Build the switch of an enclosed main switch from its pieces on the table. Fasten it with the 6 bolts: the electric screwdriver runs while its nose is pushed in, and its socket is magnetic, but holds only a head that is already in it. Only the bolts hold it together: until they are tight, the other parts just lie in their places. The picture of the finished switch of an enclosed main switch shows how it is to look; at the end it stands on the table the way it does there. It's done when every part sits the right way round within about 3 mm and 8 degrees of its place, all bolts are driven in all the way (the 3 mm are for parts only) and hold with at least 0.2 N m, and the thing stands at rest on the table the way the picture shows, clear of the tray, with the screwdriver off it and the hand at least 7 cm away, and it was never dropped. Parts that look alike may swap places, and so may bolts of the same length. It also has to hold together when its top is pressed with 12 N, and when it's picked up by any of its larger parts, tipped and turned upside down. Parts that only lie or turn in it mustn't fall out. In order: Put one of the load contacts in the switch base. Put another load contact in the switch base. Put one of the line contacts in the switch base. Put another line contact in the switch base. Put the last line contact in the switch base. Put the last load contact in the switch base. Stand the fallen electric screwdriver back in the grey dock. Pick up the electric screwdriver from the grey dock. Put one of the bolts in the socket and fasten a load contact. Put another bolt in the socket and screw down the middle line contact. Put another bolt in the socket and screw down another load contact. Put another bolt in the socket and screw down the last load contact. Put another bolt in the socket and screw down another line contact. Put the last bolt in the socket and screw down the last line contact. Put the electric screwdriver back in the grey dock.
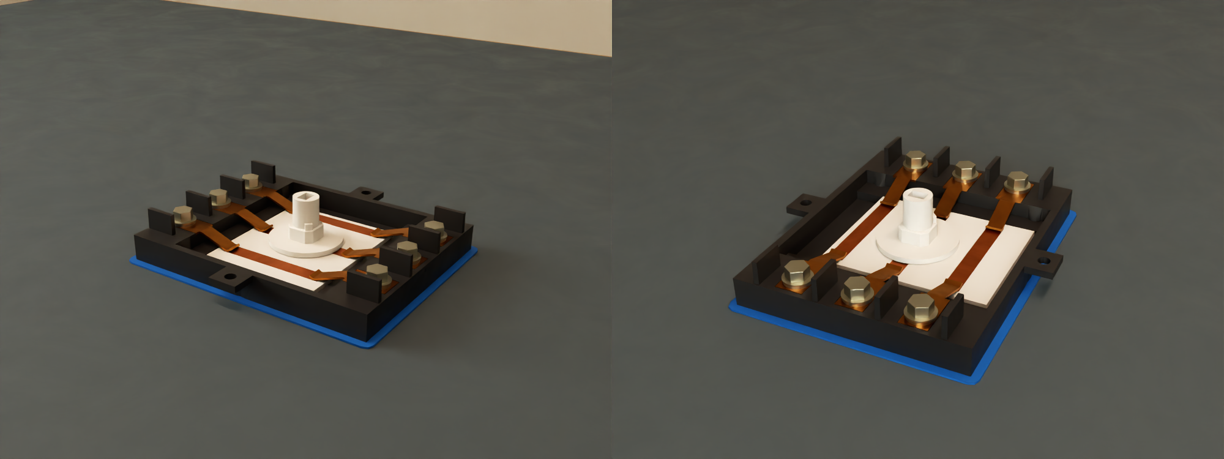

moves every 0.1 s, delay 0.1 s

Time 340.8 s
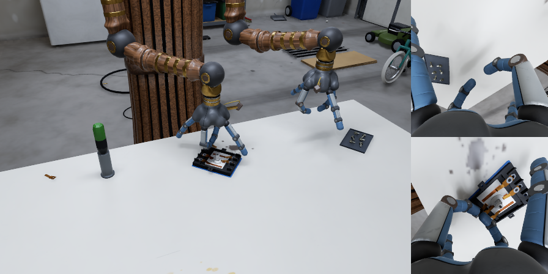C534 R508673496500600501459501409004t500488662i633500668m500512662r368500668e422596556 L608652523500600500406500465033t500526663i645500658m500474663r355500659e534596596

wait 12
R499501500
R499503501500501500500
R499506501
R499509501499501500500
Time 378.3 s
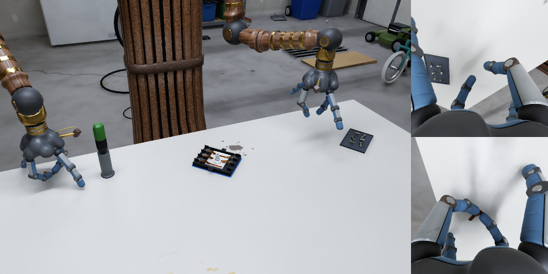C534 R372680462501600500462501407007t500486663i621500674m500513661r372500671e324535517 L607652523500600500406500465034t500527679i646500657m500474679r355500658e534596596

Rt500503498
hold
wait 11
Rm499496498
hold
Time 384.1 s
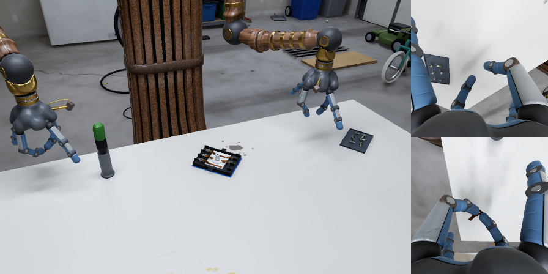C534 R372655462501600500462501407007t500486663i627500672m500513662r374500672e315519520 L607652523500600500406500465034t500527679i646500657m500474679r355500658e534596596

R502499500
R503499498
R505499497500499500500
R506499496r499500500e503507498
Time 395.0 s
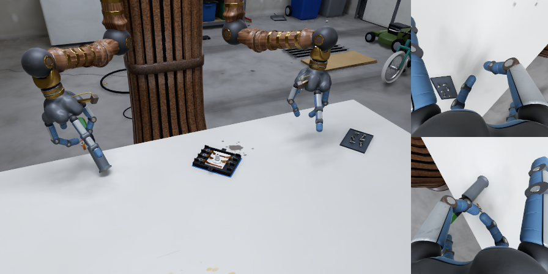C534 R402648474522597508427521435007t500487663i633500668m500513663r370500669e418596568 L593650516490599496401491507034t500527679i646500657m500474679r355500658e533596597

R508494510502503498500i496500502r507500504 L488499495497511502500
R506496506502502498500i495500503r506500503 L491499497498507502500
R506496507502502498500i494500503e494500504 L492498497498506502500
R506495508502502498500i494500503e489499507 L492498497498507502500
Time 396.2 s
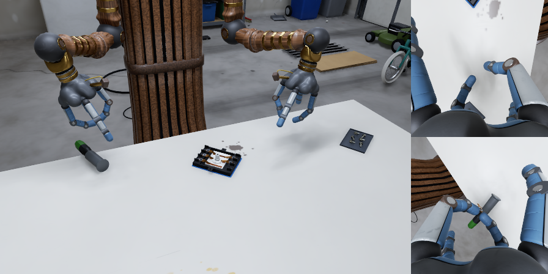C534 R414640486530595512418532452007t500487663i620500674m500513663r379500674e405594580 L577648509478597491417486555034t500527679i646500657m500474679r355500658e532596599

R533488519508514494500 L466494487490529505500
R541489517510517493500e500498509 L462493484487533505500
R545492511512518492500 L460493483484534504500
R547497505513519492500 L459493483483534504500
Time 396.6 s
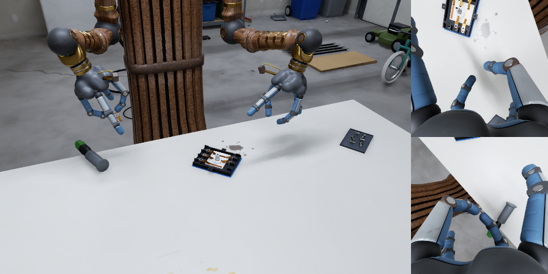C534 R430635494541590516413544477007t500487663i620500674m500513663r379500674e404593585 L561645502467594487452495588034t500527679i646500657m500474679r354500658e532596599

R547502497514519493500 L459494483482533504500
R546506490514518493500 L459495482481533504500
R543510483514517493500 L458495482480532503500
R540514478514515494500 L458494482479531503500
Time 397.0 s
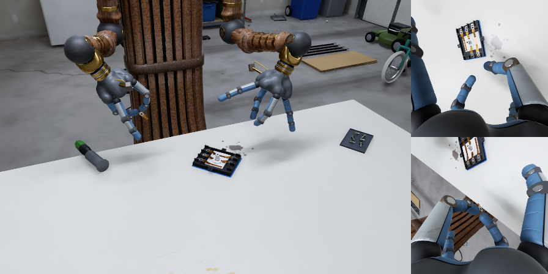C534 R451637492554581521416553512007t500487663i620500674m500513663r379500674e409595578 L542642493455587482502521598034t500527679i646500657m500474679r354500658e531596599

R537517474513513495500 L458495483477531503500
R533519471512513495500 L459495483476530502500
R529522468511511496500 L459496484475529501500
R527524466509510497500 L459496484474528501500
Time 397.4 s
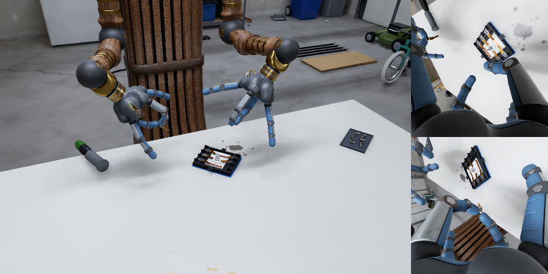C534 R468645480564572526425553540007t500487663i620500674m500513663r379500674e413596563 L523640485443579478544552573034t500527679i646500657m500474679r354500658e530596598

R523522466507508498500 L459496484474526501500
R519519469506507498500 L460496484475523501500
R514514475505506498500 L463500485479519501500
R510510482503504499500 L466503487483515500500
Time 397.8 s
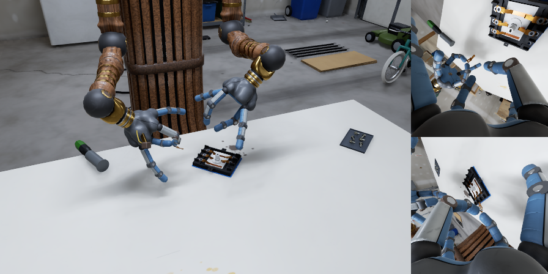C534 R478654466570566527432549555007t500487663i620500674m500513663r379500674e416596548 L505639477433569475564572526034t500527679i646500657m500474679r354500658e530596596

R506506489 L471507489487510500500
R503502495 L476510492492505500500
R501501499500501500500 L483511494496502500500
R500500501500501500500 L488511496
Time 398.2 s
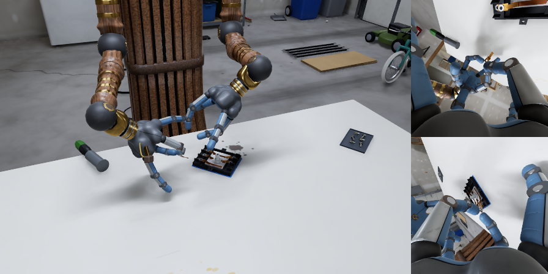C534 R480656461571565527434548557007t500487663i620500674m500513663r379500674e417595544 L492642472429565474567574504034t500527679i646500657m500474679r354500658e529596594

L492508498
L496504499
L498502500
R500499501
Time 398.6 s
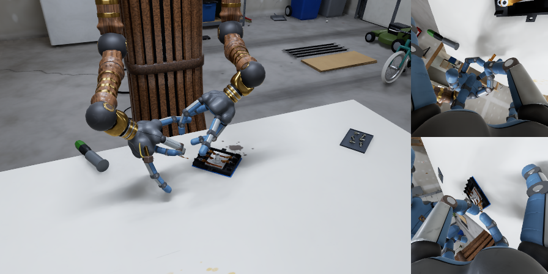C534 R480657461571565527434548558007t500487663i620500674m500513663r379500674e417596545 L489645471429565473567574504034t500527679i646500657m500474679r354500658e529596593

hold
L501499501
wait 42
L500500500
L500502499
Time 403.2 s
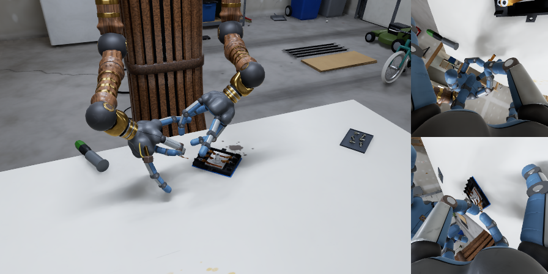C534 R480657461571565527434548558007t500487663i620500674m500513663r379500674e417596545 L489646471429565473567574504034t500527679i646500657m500474679r354500658e529596593

L500505499
L499508498
L498510497
L495510497
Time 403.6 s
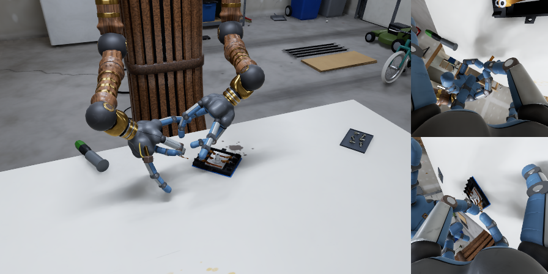C534 R480657461571565527434548558007t500487663i620500674m500513663r379500674e417596545 L489649469429565473567575504034t500527679i646500657m500474679r354500658e528596591

L493508497
L493506499
L495504500
L497503500
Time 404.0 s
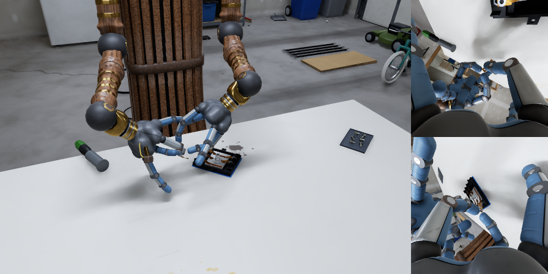C534 R480657461571565527434548558007t500487663i620500674m500513663r379500674e417596545 L486652468429565473567575504034t500527679i646500657m500474679r354500658e528596590

L498501500
L498500500
L499500500
hold
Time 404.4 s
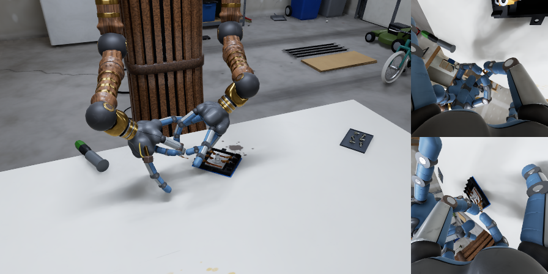C534 R480657461571565527434548558007t500487663i620500674m500513663r379500674e417596545 L485653467429565473567574504034t500527679i646500657m500474679r354500658e528596590

hold
Lt500496500m500505500
Lt500495500
Lt500495500m500505500
Lt500495500m500506500
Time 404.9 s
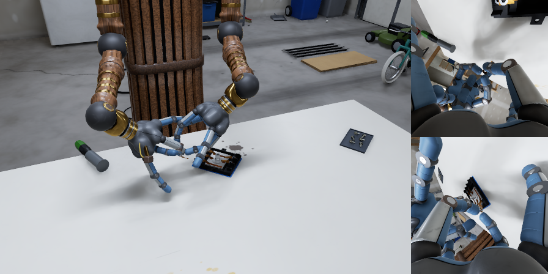C534 R480657461571565527434548558007t500487663i620500674m500513663r379500674e417596545 L485653467429565473567574504025t500522679i646500657m500478679r354500658e528596590

Lt500495500m500505500
Lt500495500m500506500
Lt500495500m500506500
Lt500495500m500506500
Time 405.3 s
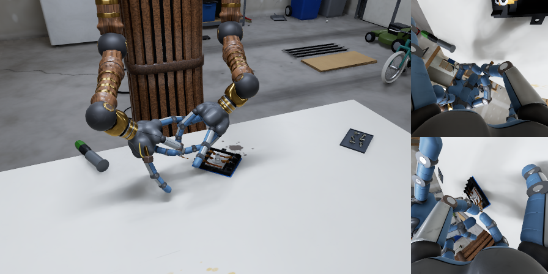C534 R480657461571565527434548558007t500487663i620500674m500513663r379500674e417596545 L485653467429565473567574504013t500517679i646500657m500484679r354500658e528596590

Lt500495500m500506499
Lt500495500m500507499
Lt500495500m500506500
Lt500495500m500505500
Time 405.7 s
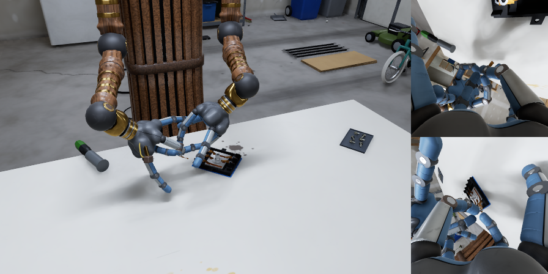C534 R480657461571565527434548558007t500487663i620500674m500513663r379500674e417596545 L485653467429565473567574504000t500511679i646500657m500491679r354500658e528596590

Lt500499499m500502499
Lt500495497i498500502m500508496r502500502
Lt500492495i494500505m500512493r508500506
Lt500490495i492500506m500514492
Li492500506r508500506
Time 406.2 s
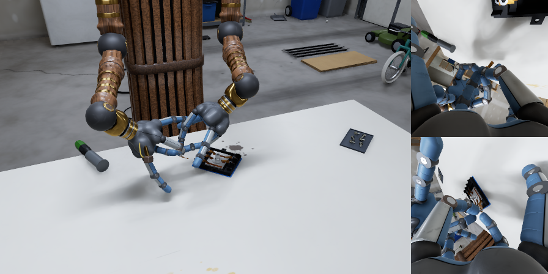C534 R480657461571565527434548558007t500487663i620500674m500513663r379500674e417596545 L485653467429565473567574504000t500508678i643500660m500493679r359500661e528596590

Li492500506r508500506
Li492500505r508500505
Li492500505r508500505
Li492500505r508500505
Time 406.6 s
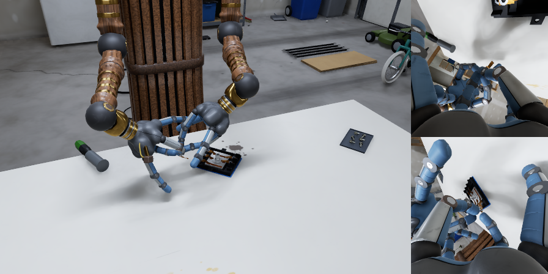C534 R480657461571565527434548558007t500487663i620500674m500513663r379500674e417596545 L485653467429565473567574504000t500508678i633500667m500493679r369500668e528596590

Li493500504r508500505
Li493500504r508500504
Li493500504r508500504
Lr508500504
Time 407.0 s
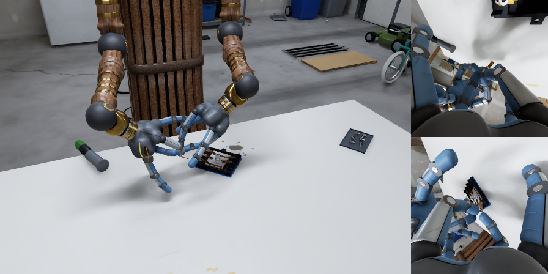C534 R480657461571565527434548558007t500487663i620500674m500513663r379500674e417596545 L485653467429565473567574504000t500508678i624500672m500493679r378500673e528596590

Li495500503
Li495500503
Li495500503
hold
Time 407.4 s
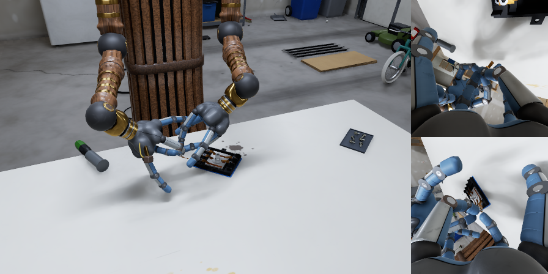C534 R480657461571565527434548558007t500487663i620500674m500513663r379500674e417596545 L485653467429565473567574504000t500508678i618500676m500493679r384500677e528596590

hold
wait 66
Rm500495497
hold
hold
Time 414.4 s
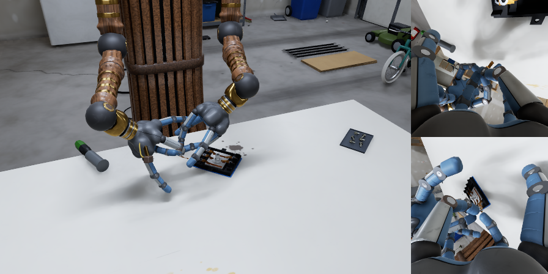C534 R480657461571565527434548558007t500487663i620500674m500513663r379500674e417596545 L485653467429565473567574504000t500508678i616500677m500493679r384500677e528596590

hold
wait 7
Rm500495496
hold
hold
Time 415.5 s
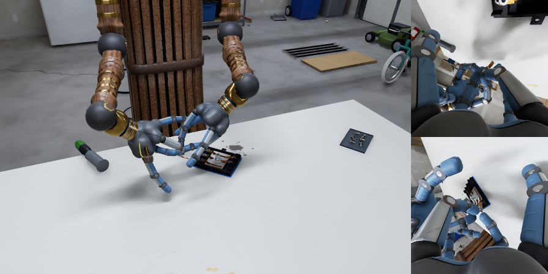C534 R480657461571565527434548558007t500487663i620500674m500513663r379500674e417596545 L485653467429565473567574504000t500508678i616500677m500493679r384500677e528596590

hold
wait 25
L501498502
L503497502
L506494503
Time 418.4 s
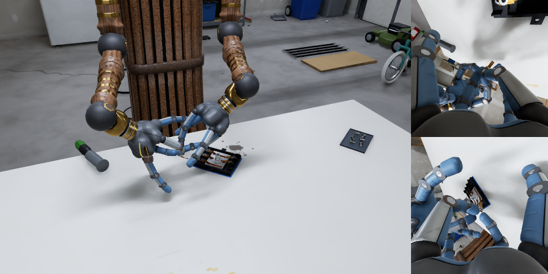C534 R480657461571565527434548558007t500487663i620500674m500513663r379500674e417596545 L485653468429565473567574504000t500508678i616500677m500493679r384500677e528596590

L510490505
L513487506t500492496i502500499m500512493r498500499
L516485507t500497498i513500493m500505496r487500493
L517485508t500503500i524500485m500497499r480500488
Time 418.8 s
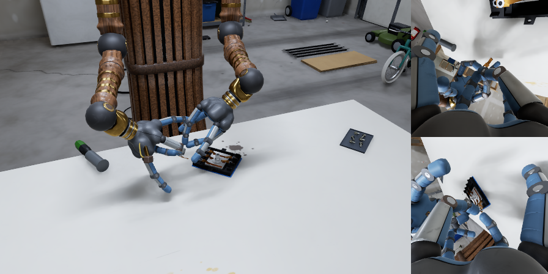C534 R480657461571565527434548558007t500487663i620500674m500513663r379500674e417596545 L490648469429565473567574504000t500508679i616500677m500493679r384500677e529596592

L518484508t500511501i522500486m500489500r475500484
L519483508t500504500i516500489m500495500r481500487
L521485508501500500500t500507500i510500492m500491501r487500491
R500499500499500501500 L525488511501500498500t500502500i507500494m500496501
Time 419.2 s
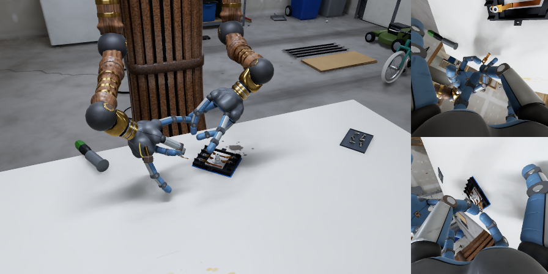C534 R480657461571565527434548558007t500487663i620500674m500513663r379500674e417596545 L498641473429565473567574505009t500515679i640500662m500486678r358500661e529596594

R499500500497499502500 L529493515502500496500t500508500m500491500
R498501499495497503500 L533498518504499494500t500510500i502500498m500490500
R497503498493495505500 L540501520505499492500
R496504496490493507500 L544503521505499491500r498500498
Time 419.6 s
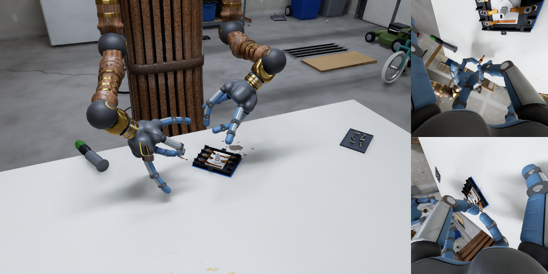C534 R479657460568569525431549553007t500487663i620500674m500513663r379500674e417596545 L513639479435572475572569509026t500523679i646500657m500477678r356500659e530596598

R495504494488491508500 L545505522506498490500
R495505493488490509500 L545506522506498490500
R496505493488490510500 L545506522506499490500
R496505494488489510500 L545506521506498490500
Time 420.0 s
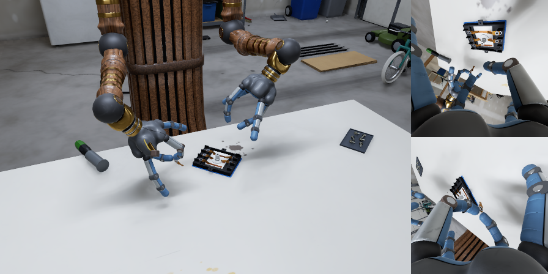C534 R477660457555581521418547533007t500487663i620500674m500513663r379500674e418595545 L533642489446582479581557516033t500526679i646500657m500474679r356500659e531596599

R496505494489489510500 L545505520505498490500
R496505494489489510500m500495497 L546505521505498489500
R495506494490488510500 L546505521506498489500
R495506494491488510500 L545505521506498490500
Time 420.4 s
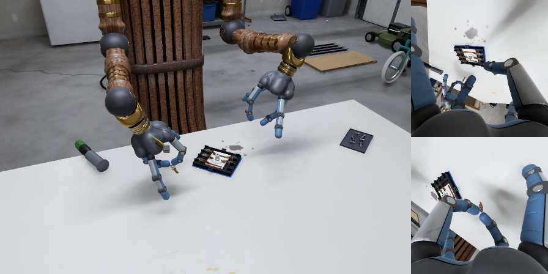C534 R474663454539591514408538511007t500487663i620500674m500513663r379500674e419595544 L554644498460590484587543523033t500526679i646500657m500474679r356500659e532596599

R495506493491488511500 L545505520505498490500
R495506494491488511500 L546506520505498489500
R495507495492487511500 L546507520505498489500
R495507494493487512500 L546507521505497489500
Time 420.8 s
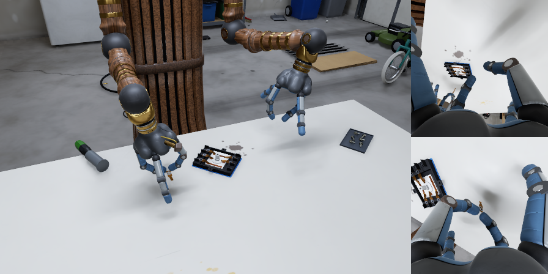C534 R472667450522597508403523488007t500487663i620500674m500513663r379500674e421595543 L575647507474596490592528528033t500526679i646500657m500474679r356500659e533596597

R495506494494488511500 L545507522505497488500
R496505495494489510500 L544507522505498488500
R496504496496491508500 L544506522504498489500
R497502497497494506500 L539504519504498490500
